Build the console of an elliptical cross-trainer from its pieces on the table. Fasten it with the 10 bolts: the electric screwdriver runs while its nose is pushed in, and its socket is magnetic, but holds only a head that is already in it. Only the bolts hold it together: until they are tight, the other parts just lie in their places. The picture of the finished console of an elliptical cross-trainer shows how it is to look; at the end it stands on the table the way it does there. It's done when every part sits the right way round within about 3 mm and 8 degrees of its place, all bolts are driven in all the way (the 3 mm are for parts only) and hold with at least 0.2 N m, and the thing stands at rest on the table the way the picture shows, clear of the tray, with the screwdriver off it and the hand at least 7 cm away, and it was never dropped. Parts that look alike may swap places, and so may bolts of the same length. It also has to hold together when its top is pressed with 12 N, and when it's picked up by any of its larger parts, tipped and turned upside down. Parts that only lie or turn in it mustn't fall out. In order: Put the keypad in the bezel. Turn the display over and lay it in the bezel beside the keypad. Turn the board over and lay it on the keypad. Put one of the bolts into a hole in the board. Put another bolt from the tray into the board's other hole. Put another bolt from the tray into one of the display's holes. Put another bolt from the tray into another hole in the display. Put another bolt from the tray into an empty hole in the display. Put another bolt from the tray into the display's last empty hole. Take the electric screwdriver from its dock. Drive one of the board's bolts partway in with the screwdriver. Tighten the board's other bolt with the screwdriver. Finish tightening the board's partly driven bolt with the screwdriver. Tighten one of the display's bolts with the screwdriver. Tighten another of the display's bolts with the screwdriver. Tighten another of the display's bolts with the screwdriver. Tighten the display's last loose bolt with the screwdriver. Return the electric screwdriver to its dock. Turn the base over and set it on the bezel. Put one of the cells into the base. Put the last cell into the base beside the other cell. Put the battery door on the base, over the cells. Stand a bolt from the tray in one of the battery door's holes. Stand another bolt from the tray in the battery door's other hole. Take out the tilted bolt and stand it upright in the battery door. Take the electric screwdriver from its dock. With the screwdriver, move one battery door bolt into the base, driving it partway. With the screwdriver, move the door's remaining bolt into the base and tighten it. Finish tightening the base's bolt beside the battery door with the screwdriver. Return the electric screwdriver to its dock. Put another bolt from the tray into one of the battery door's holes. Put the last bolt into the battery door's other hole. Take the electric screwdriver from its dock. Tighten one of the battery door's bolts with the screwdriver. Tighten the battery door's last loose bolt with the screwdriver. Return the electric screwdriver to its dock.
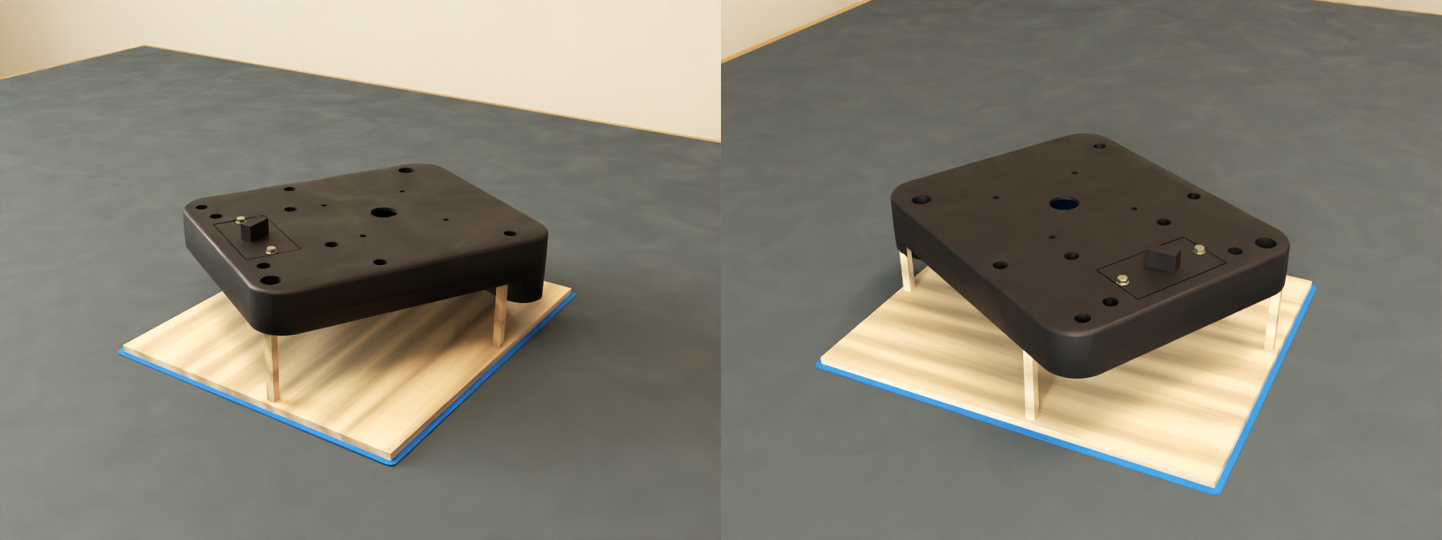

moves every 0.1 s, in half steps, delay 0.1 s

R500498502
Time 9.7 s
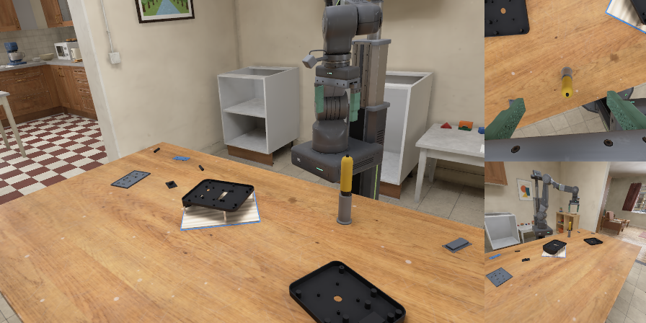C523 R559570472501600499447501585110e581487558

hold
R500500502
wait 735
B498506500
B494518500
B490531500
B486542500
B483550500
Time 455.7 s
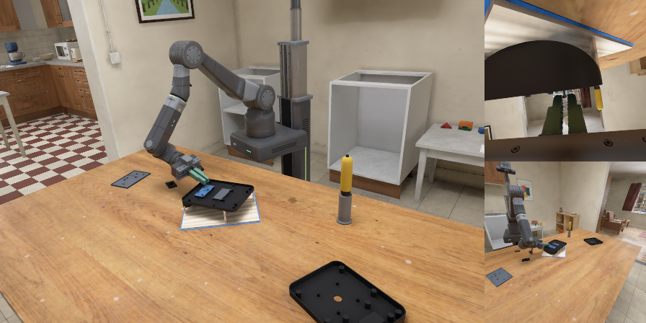C523 R458639526573533440565494575006e447533582

R502500502
R502500502
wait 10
R502500502
R502506500
R502508500
hold
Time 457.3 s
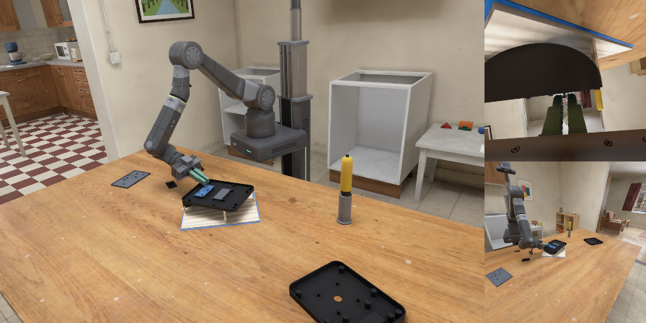C523 R458640526573533440565494575006e446534582

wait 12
R500500500
R500498500500500500511
hold
hold
R502498502
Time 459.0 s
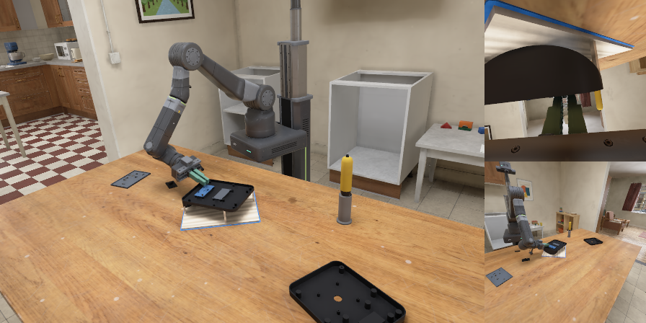C523 R458640526573533440565493576006e446535581

hold
hold
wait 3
R502496502
hold
hold
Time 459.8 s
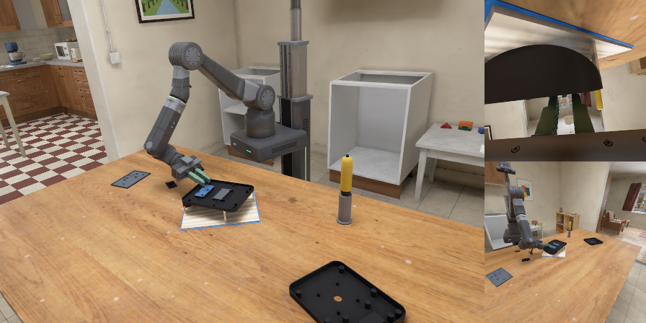C523 R458640526573533440565494576017e446534582

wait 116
R500496502
R500488502
R502482502500500502500
R502480502497498506500
R499480504492494513494
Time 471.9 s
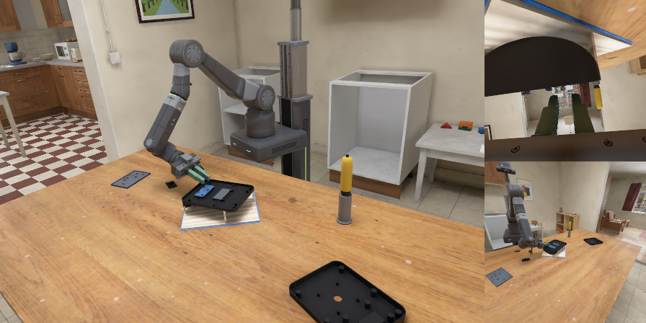C523 R458637526573534440565495576017e447532582

R495484505487490520500
R486484510482486524500
R477482515482484526504
R471480518482482528500
R467480519482482528500
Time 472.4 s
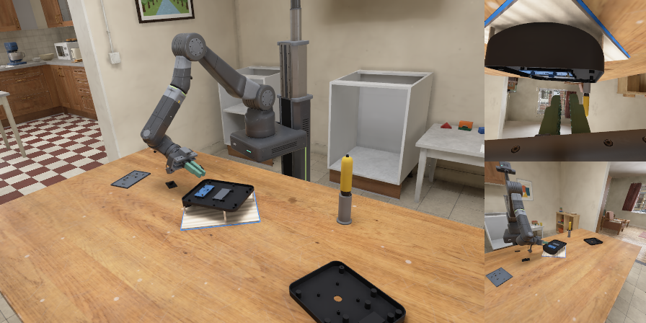C523 R454633528572540443554519582011e450527585

R467484519482482526500
R471488518480482525500
R473490516482482526500
R473490518482482526500
R471492520482482526500
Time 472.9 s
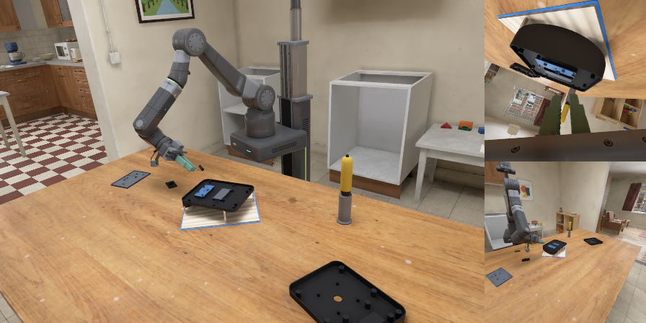C523 R445629533570548448532545584011e450523590

R471496520482480526500
R469498519482478526500
R466498521484480524500
R464500523484480524500
R464502523484478524500
